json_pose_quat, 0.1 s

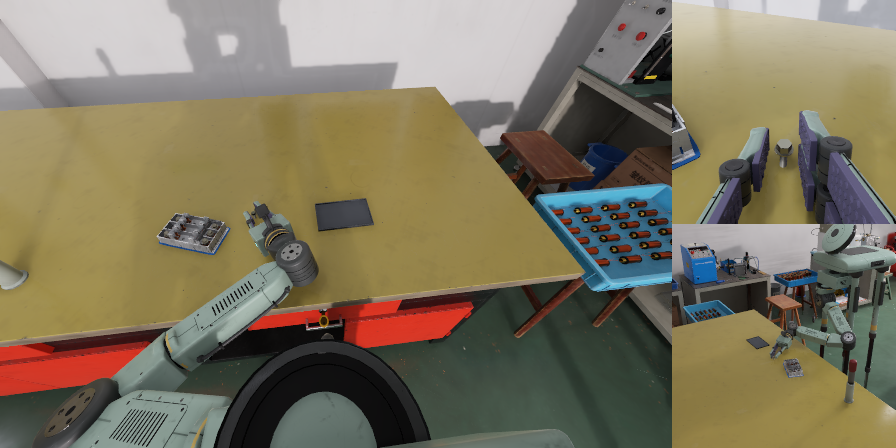R 711 152 28, 83 47 -28, 50 -86 4, 22. Base. Camera 232 -8 547, 63 -7 -77, -11 -99 0
{"arm": {"position": [0.711, 0.152, 0.028], "rotation": [0.142, -0.770, -0.221, -0.582], "gripper": 0.022}, "base": [0.000, 0.000, 0.000]}

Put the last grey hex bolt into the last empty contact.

{"arm": {"position": [0.712, 0.152, 0.029], "rotation": [0.141, -0.773, -0.224, -0.577], "gripper": 0.029}}
